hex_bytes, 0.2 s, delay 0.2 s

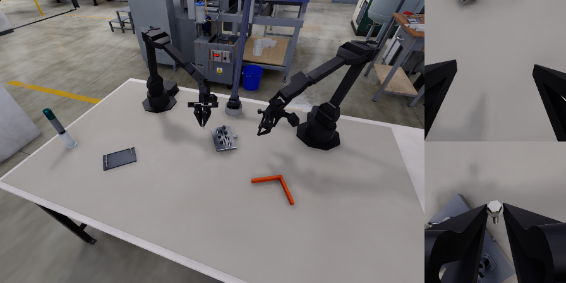R -59 628 748, -1 83 -55, -87 26 42, 13. L 211 625 698, -30 95 10, 34 1 94, 66. Camera 738, -1 71 71, 100 2 0

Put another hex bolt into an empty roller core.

7497257D984989E68DDE0800800800800800800000
